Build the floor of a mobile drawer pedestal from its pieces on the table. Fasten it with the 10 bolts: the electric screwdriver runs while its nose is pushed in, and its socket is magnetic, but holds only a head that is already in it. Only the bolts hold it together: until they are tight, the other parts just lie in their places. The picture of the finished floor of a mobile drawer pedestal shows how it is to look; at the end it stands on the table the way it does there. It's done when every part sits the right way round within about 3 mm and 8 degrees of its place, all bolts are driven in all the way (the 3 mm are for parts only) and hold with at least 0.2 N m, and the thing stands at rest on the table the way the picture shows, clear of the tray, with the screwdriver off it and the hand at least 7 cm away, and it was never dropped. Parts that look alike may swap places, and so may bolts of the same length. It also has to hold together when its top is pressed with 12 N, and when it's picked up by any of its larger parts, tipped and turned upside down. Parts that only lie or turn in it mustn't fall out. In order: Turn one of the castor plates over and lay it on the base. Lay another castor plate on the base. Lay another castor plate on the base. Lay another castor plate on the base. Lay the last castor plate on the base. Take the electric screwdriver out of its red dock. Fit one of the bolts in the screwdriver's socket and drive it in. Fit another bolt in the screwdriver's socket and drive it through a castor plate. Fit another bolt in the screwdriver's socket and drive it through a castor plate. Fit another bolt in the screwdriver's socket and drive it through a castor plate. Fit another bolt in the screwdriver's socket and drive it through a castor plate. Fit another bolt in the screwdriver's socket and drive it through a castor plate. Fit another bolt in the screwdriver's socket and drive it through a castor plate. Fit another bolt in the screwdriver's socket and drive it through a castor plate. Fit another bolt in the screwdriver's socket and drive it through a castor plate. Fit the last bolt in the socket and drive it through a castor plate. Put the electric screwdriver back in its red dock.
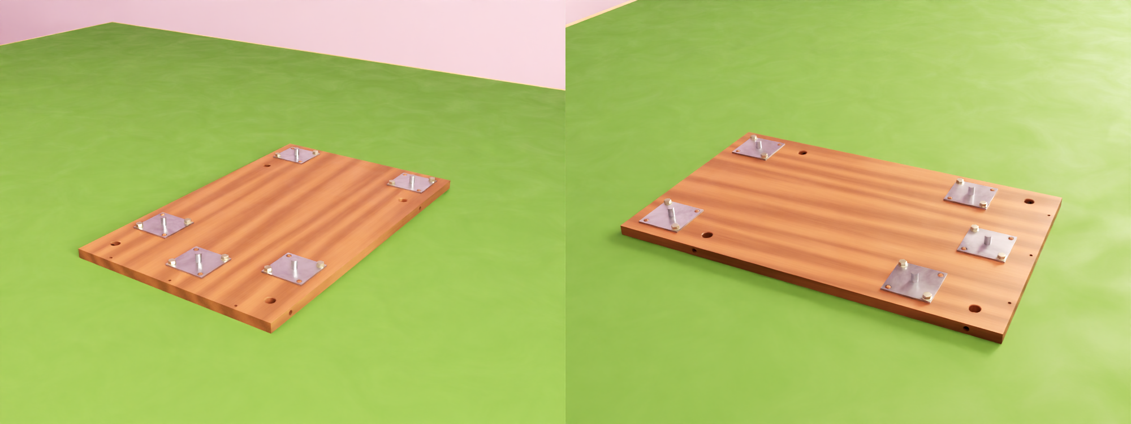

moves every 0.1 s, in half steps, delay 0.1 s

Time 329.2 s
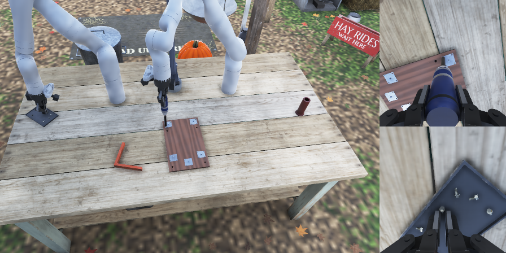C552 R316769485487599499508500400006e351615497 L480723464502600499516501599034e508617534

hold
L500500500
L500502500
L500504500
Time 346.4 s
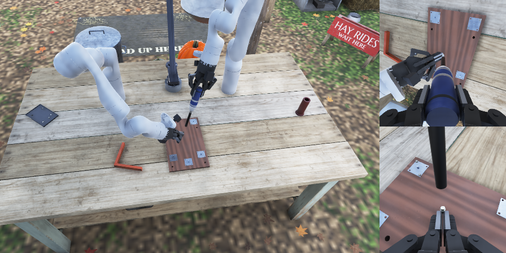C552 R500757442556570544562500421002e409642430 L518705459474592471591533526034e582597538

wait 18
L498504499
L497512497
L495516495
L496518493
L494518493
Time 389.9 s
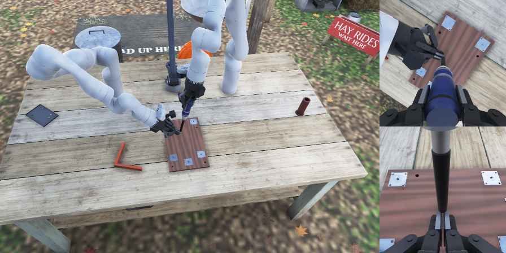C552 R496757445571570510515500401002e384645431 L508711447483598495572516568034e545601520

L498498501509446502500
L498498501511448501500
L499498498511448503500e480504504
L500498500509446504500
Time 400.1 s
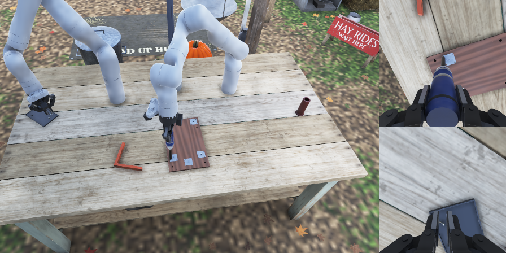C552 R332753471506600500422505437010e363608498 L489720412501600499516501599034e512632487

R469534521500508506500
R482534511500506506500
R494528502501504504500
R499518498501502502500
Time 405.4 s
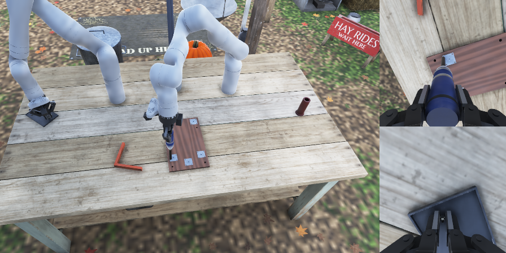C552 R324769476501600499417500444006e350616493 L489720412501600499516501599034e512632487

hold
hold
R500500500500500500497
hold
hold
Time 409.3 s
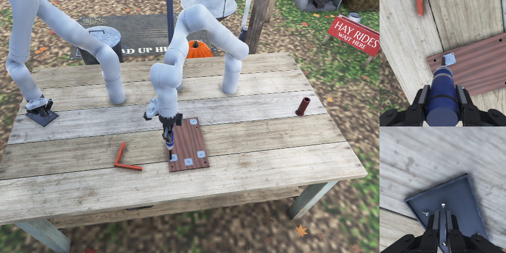C552 R321765478492599511417500445006e359615483 L489720412501600499516501599034e512632487

hold
hold
hold
hold
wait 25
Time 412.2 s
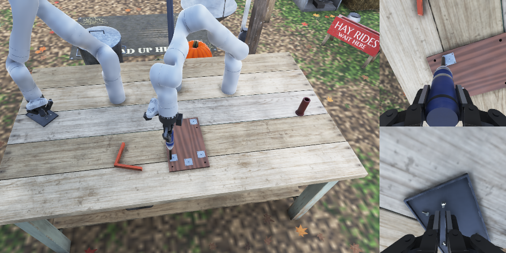C552 R321765477492599511417500445006e359615483 L489720412501600499516501599034e512632487

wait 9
R500502500
R498506501 L500502500
R498508501 L499504502
R498510501 L499506502
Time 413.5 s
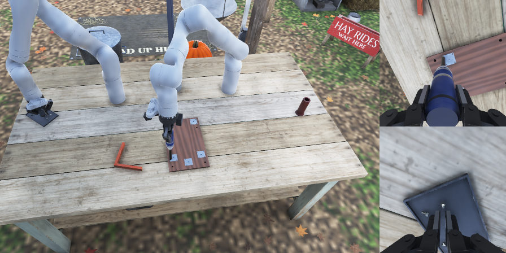C552 R321765477492599511417499445006e358615483 L489720412501600499516501599034e512632487

R500510500 L498504501
R500508500 L500504500
R499506498
R499508498 L500502500
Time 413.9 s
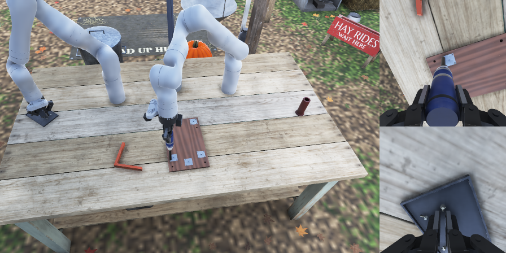C552 R320767478492599511417500445006e357616482 L489722412501600499516501599034e511633487

R500506500 L500500500
R501504502
R501504502
L500498500
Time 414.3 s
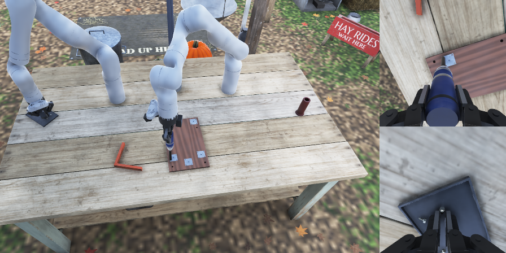C552 R320769477492599511417499445006e356617481 L489722412501600499516501599034e511633488

R501504502 L500500500
hold
L500502500
L500502500
L500502500
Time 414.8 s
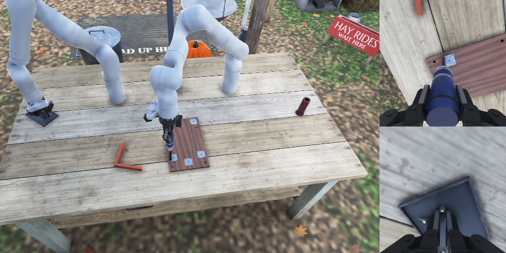C552 R320769477492599510417499445006e356617481 L489723412501600499516501599034e511633488

L500502500
hold
hold
hold
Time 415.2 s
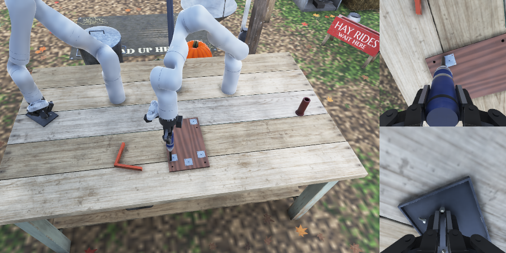C552 R320769477492599510417499445006e356617481 L489724412501600499516501599034e511633487

hold
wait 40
R501504502500500500494
hold
hold
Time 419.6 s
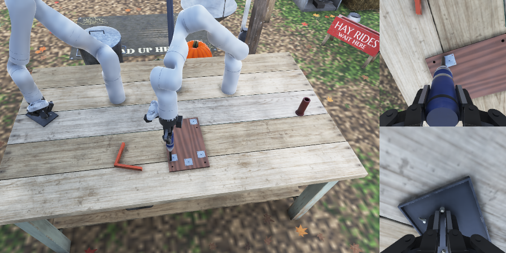C552 R320769477492599510417499445006e356617481 L489724412501600499516501599034e511633487

hold
hold
R499498498
R499488498
R505468496502500499500
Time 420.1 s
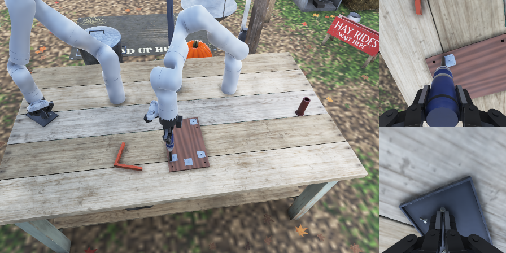C552 R320769478493599510417500445002e356617481 L489724412501600499516501599034e511633487

R512452492501500498500
R532450480501496498500
R553460466501494496500
R570468455502492493500
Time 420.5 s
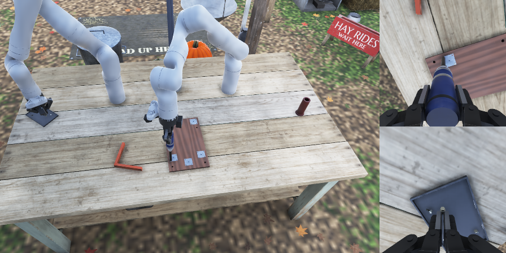C552 R324760476493599511417501444002e363612485 L489724412501600499516501599034e511633487

R577474451504490491500
R585480449504488491500
R587484448503486489500
R585486449502484487500
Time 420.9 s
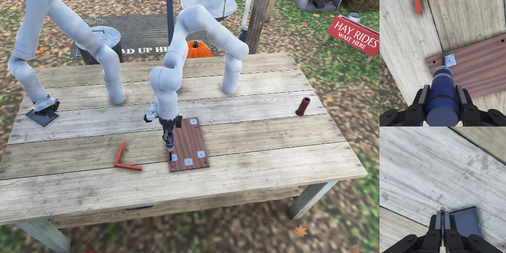C552 R340754465498599512422506438002e373608483 L489724412501600499516501599034e511633487

R583486449502482487500e525498485
R584486451502480485500
R586488452501480483500
R587490456503480480500
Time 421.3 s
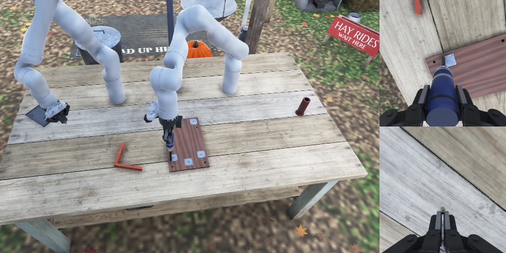C552 R358751454505599514432514428002e379607480 L489724412501600499516501599034e511633487

R590494460503478480500
R594494465501476481500 L500500500
R596494472498476480500 L500504500
R596496479498476480500 L500506500
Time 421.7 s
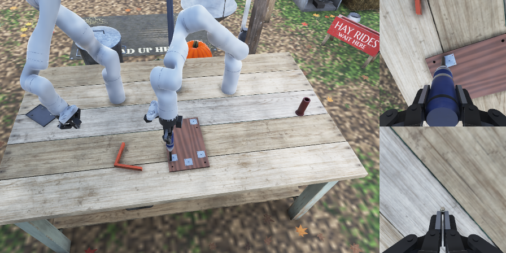C552 R378749445515597517447523418002e380608476 L489724412501600499516501599034e511633487

R597498483498476478500 L500508500
R597500483498476478500 L500510500
R595502483498476478500
R598506486495476476500 L500510500
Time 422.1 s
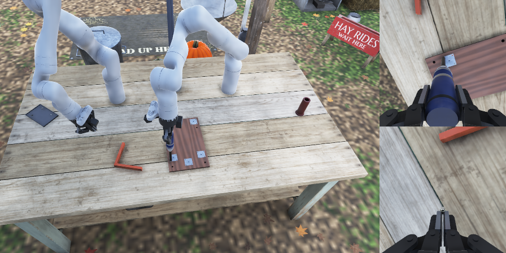C552 R399748441526594520467528410002e381610473 L489724412501600499516501599034e511633487

R599508488495476476500
R600508492493476477500
R601506496493478477500 L500510500
R601508502493480477500
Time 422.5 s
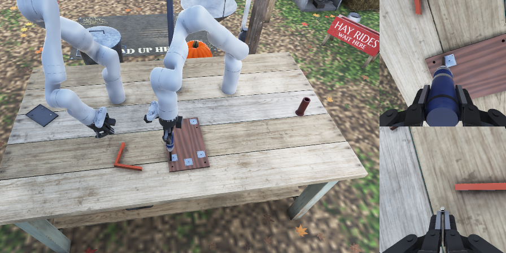C552 R420750438537590523489529405002e379614465 L489724412501600499516501599034e511633487

R597510505491480477500
R598510509491480477500
R595512512491480477500e499530459 L500510500
R596514514490482478500
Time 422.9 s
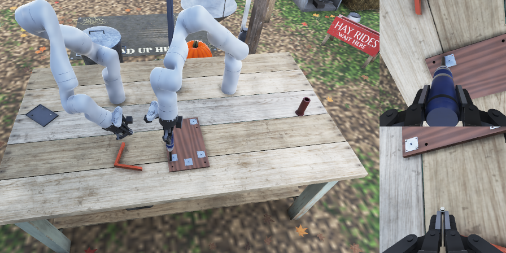C552 R442752439548584525508524403002e378620457 L489724412501600499516501599034e511633487

R595514512490484480500 L500512500
R595514512491484482500
R591516513491486482500
R591516511491488484500
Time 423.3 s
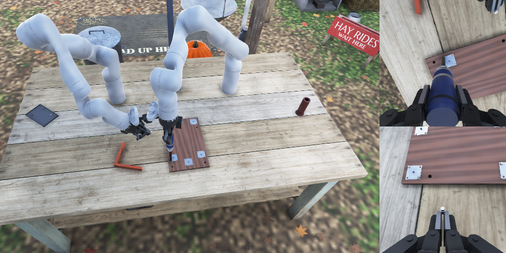C552 R460754441555579527523516404002e380628447 L489725412501600499516501599034e511633487

R592516509491488484500
R589516506492490486500 L500510500
R576518503492492488500 L500512500
R559522502493494490500 L500512500
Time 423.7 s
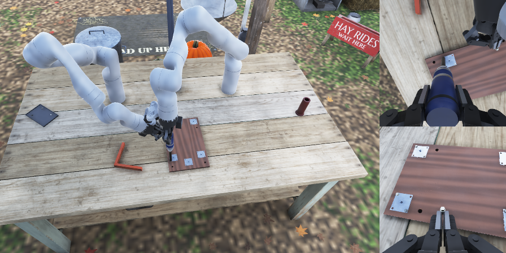C552 R480758444561574528534507406002e385638436 L489725412501600499516501599034e511634487

R540528503495494491500
R522528504496496495500
R508524500497498497500
R500518500
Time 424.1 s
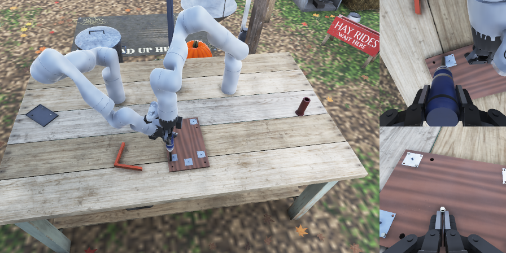C552 R492763445565570528539501408002e388648428 L489725412501600499516501599034e511634487

R498514499
R498510499
R500508500
R500508500
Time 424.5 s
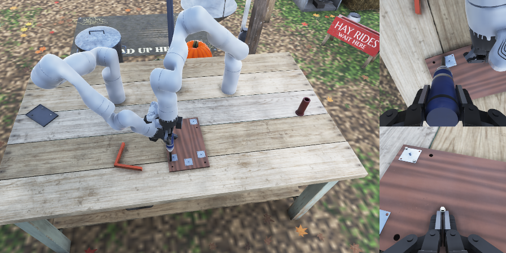C552 R492766444566570528540500408002e387651426 L489725412501600499516500599034e511634487

R500506500
R500508500
hold
hold
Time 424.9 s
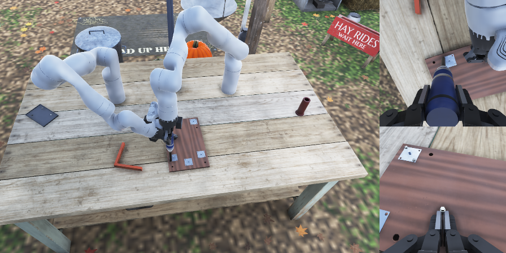C552 R492767444566570528540500408002e387652426 L489725412501600499516501599034e511634487

hold
L500510500
hold
hold
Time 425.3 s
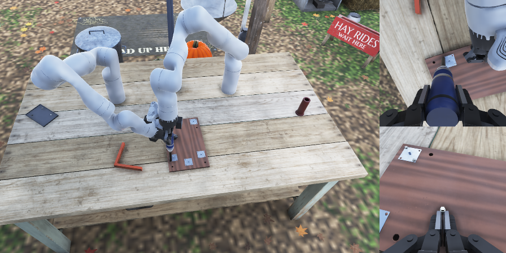C552 R492767444566570528540500408002e387652426 L489725412501600499515501599034e511634487

hold
hold
hold
hold
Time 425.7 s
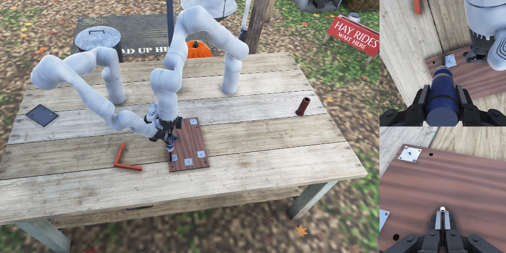C552 R492767444566570528540500408002e387652426 L489725412501600499516500599034e511634487

hold
hold
hold
hold
hold
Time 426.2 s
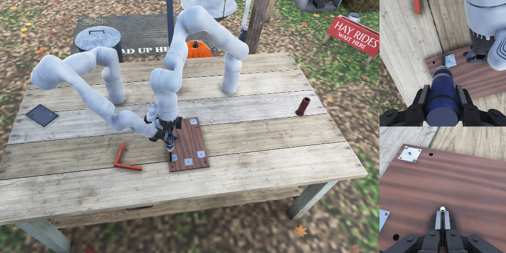C552 R492767444566570528540500408002e387652426 L489725412501600499516500599034e511634487

hold
hold
hold
hold
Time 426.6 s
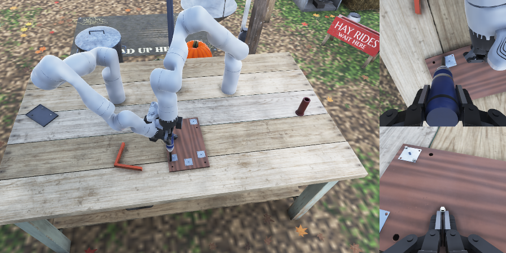C552 R492767444566570528540500408002e387652426 L489725412501600499516501599034e511634487

hold
hold
hold
L500508500
hold
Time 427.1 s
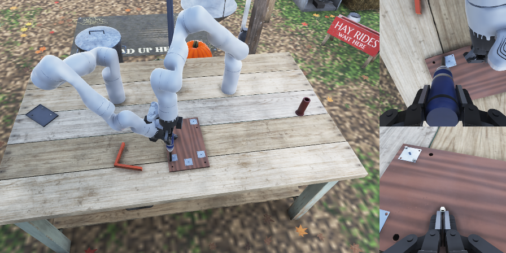C552 R492767444566570528540500408002e387652426 L489725412501600499514501599034e511634487

hold
hold
hold
hold
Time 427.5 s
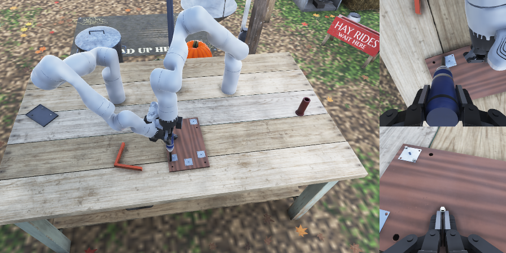C552 R492767444566570528540500408002e387652426 L489725412501600499515501599034e511634487

hold
hold
hold
hold
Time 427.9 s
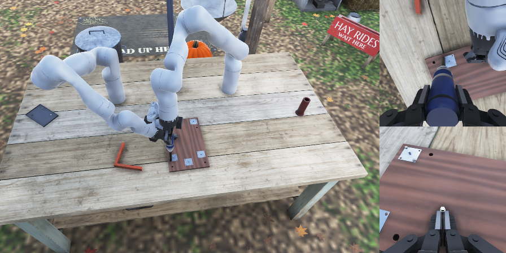C552 R492767444566570528540500408002e387652426 L489725412501600499514501599034e511634487

hold
hold
hold
hold
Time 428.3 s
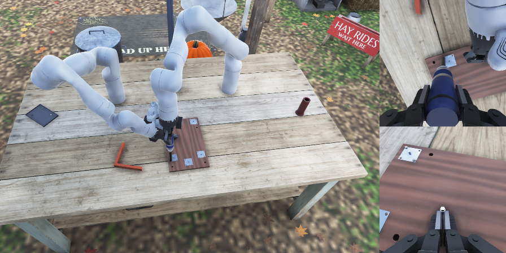C552 R492767444566570528540500408002e387652426 L489725412501600499515501599034e511634487

hold
hold
hold
hold
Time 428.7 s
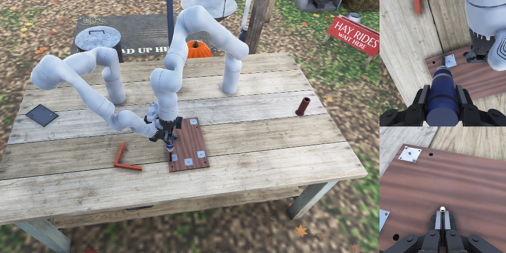C552 R492767444566570528540500408002e387652426 L489725412501600499515501599034e511634487

L500502500
L501488502
L506472507499508502500
L513450515497516505500
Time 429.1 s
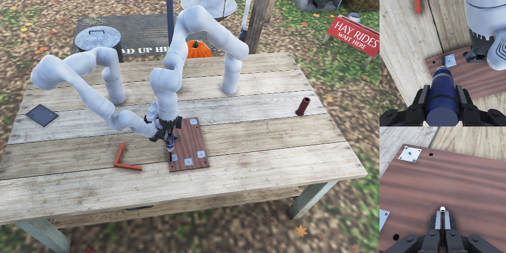C552 R492767444566570528540500408002e387652426 L489725412501600499515501599034e511633487

L524432535496528507500
L536440560495536510500
R500502500 L545446577491544513500e592404580
R500494500 L549450584489552513500e624404577
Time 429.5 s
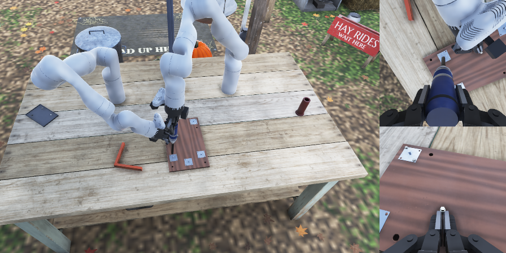C552 R492767444566570528540500408002e387652426 L494714419495600496533506594034e520620497

R500486500 L553462585487554514500e639418571
R500480500 L550466581485552515500e636436569
R500480500 L544472573485548513500e617454566
R500482500 L538478562486544510500e594470558
